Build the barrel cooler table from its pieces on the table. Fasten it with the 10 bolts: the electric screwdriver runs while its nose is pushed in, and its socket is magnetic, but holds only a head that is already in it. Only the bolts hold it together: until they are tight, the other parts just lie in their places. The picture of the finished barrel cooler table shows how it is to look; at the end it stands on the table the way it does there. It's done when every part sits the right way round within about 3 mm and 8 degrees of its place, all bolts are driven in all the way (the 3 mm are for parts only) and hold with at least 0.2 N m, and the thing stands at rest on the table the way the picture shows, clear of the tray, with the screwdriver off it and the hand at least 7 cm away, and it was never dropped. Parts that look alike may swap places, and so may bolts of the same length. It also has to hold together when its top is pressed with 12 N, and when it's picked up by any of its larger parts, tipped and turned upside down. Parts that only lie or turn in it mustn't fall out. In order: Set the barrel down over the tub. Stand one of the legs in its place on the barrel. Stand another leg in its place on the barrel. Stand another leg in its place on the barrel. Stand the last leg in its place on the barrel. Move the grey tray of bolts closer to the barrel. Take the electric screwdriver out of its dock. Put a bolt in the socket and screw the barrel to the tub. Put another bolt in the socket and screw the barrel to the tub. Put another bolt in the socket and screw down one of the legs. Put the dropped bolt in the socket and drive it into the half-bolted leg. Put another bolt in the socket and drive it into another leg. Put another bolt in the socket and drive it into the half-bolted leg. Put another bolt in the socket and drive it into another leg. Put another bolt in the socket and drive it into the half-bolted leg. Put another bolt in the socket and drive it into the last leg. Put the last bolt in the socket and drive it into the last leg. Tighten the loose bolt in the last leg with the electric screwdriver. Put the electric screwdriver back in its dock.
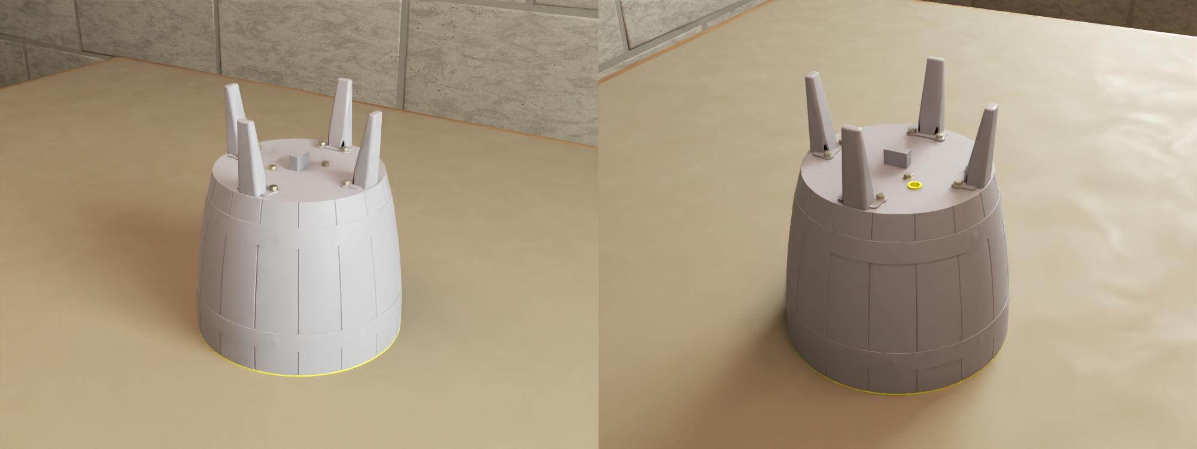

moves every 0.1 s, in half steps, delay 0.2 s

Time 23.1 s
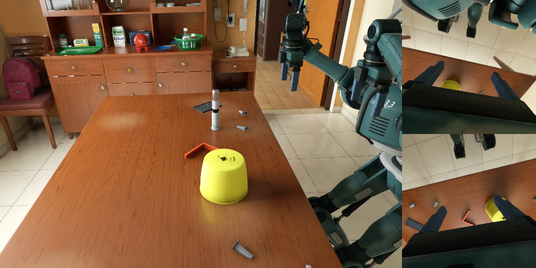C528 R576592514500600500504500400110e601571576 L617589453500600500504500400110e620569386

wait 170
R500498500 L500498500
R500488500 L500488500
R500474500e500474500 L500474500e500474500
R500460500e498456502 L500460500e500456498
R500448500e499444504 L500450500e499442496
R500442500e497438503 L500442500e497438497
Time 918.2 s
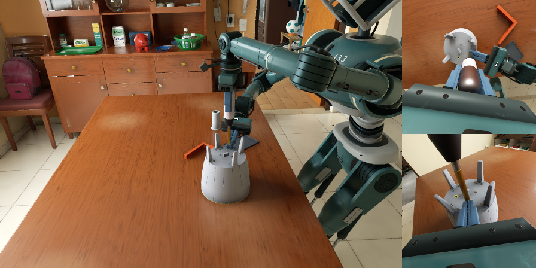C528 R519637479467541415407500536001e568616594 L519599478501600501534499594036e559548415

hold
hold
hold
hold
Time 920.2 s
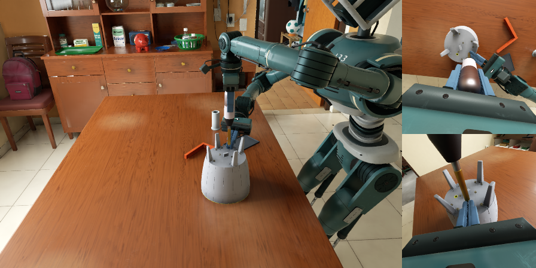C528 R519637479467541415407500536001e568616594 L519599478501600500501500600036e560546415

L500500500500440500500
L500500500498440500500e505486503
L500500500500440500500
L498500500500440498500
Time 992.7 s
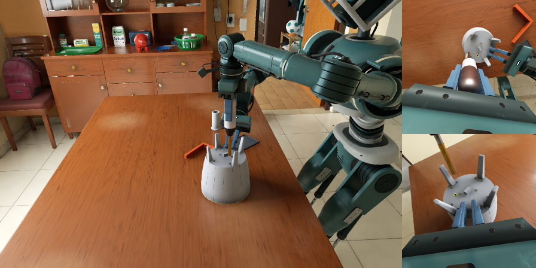C528 R519637478471556423406500535013e559605591 L517595456501600500535500594036e567549401

hold
hold
hold
hold
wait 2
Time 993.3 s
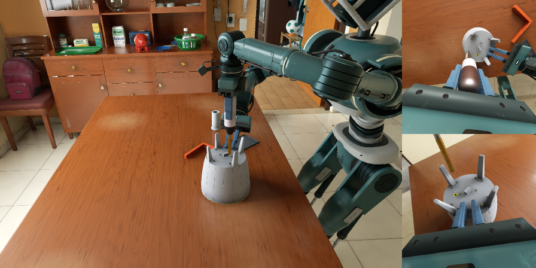C528 R519637478471556423406500535013e559605591 L517595456501600500535500594036e568548401

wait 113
R501504504 L498492502
R501496506 L499482504
R504488520 L498462511
R512482536 L497444515
R518474553 L498438511
R519464561 L500442502
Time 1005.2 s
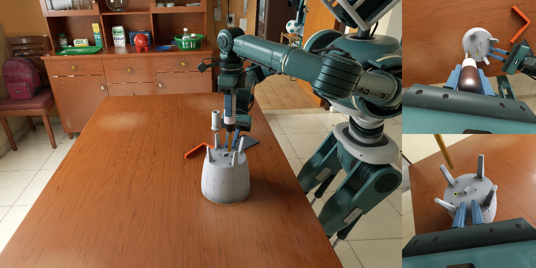C528 R520636481471557423407500536013e561603595 L517590457501600500535500594036e567545404

R515460570502500500500e526458564 L501460485
R509466582505500497500 L500482471
R506472593511500496500 L501496467
R503478602513498495500 L501500475
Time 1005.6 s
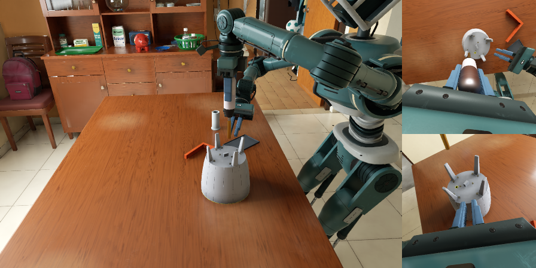C528 R523630492470558424407499536013e565598605 L517580457501600500535500594036e568542405

R502482606515498495500 L501498487498500500500
R501484608515500493500
R498484607515500493500 L500498500
R497484609515500493500
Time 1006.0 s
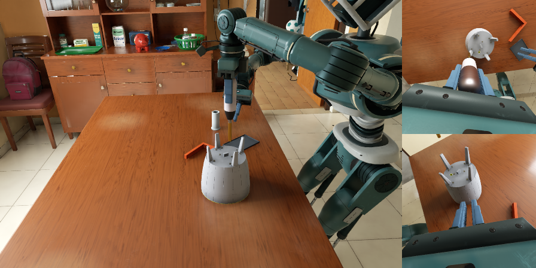C528 R524624516473566430406499535013e577587621 L517580452501600500535500594036e569543402

R495484610515500495500
R493482610515500495500
R493480612515500495500
R497480609515500493500
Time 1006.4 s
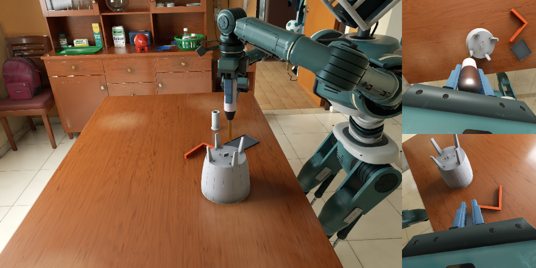C528 R524621536476573436406500535013e586583628 L517580452501600499535500594036e569543402

R499480609517500492500
R497480609517500494500
R495482610515500495500
R496484607515500495500
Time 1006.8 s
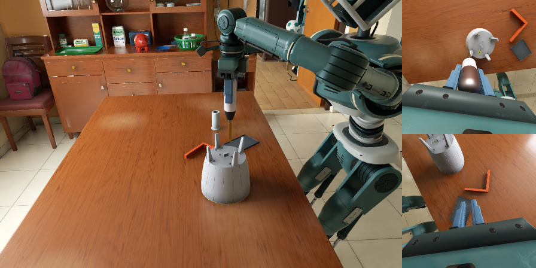C528 R523617562480582446406500535013e598577633 L517580452501600499535500594036e569543402

R497482601515500495500
R499482592513500495500
R500486576511500496500
R499490562509500496500
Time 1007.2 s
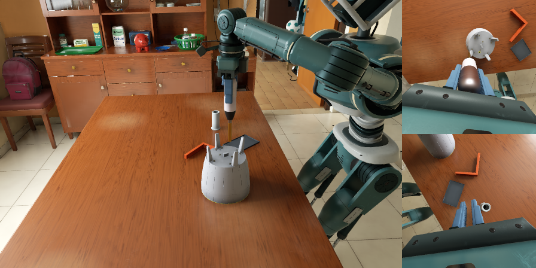C528 R523613581482587454406500535013e602575635 L517580452501600499535500594036e569543402

R498492546e500490500
R498494529504500499500
R499498515504500499500
hold
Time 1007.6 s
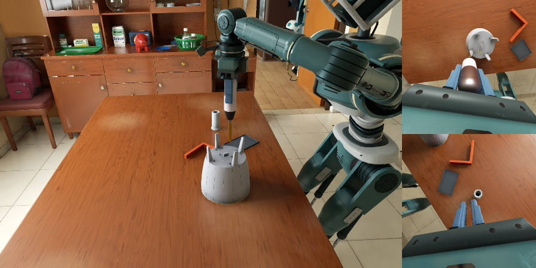C528 R522611595485590459406500535013e603574635 L517580452501600499535500594036e569543402

hold
hold
hold
hold
hold
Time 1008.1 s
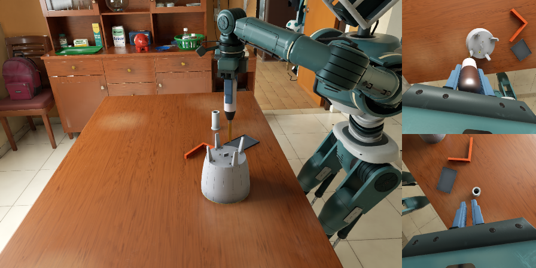C528 R522610597485591460406500535013e603574635 L517580452501600499535500594036e569542402

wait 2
B500498500
B500495500
B500490500
B500486500
B500481500
